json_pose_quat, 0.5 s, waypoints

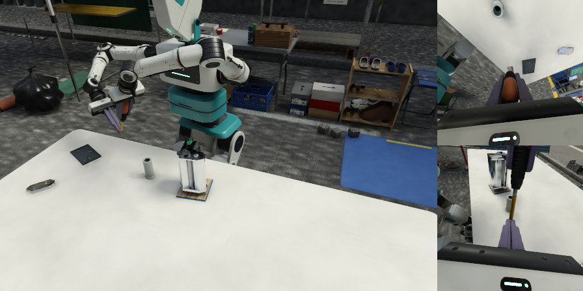R 394 -188 162, 18 78 -60, 97 -23 0, 1. L 411 -111 277, -11 -50 -86, 97 -25 2, 29. Base. Camera 1114 838 887, -68 -45 -58, -54 84 -2
{"right": {"position": [0.394, -0.188, 0.162], "rotation": [0.277, -0.701, -0.557, -0.349], "gripper": 0.001}, "left": {"position": [0.411, -0.111, 0.277], "rotation": [0.170, 0.764, 0.589, -0.201], "gripper": 0.029}, "base": [0.000, 0.000, 0.000]}

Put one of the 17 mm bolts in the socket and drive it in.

{"right": {"rotation": [0.278, -0.700, -0.556, -0.351], "gripper": 0.000}, "left": {"position": [0.412, -0.109, 0.280], "rotation": [0.169, 0.764, 0.589, -0.200], "gripper": 0.019}}
